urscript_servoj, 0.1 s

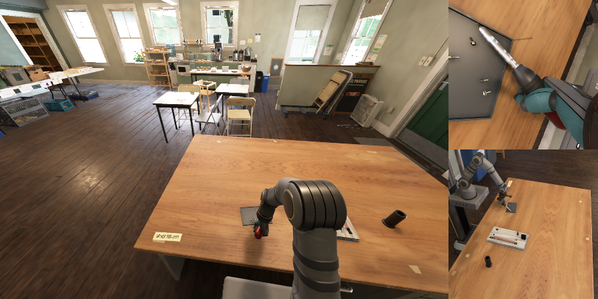R joints -10 30 -4 119 16 49 105, 366 88 23, 0 67 -75, -47 -66 -58, 0, tips 31 55 86, 16 30 60, 5 29 59. Torso joints 506. Base. Camera 26 170 733, 80 11 -59, 13 -99 0
servoj([-0.1773, 0.5174, -0.0785, 2.0810, 0.2773, 0.8466, 1.8411])
rq_move(255)
set_thumb([0.031, 0.055, 0.086])
set_index([0.016, 0.030, 0.060])
set_middle([0.005, 0.029, 0.059])
set_torso([0.506])
set_base([0.000, 0.000, 0.0000])

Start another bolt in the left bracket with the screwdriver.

servoj([-0.1576, 0.5147, -0.0828, 2.0882, 0.2239, 0.8548, 1.7455])
set_thumb([0.028, 0.064, 0.080])
set_index([0.017, 0.037, 0.043])
set_middle([0.004, 0.039, 0.047])
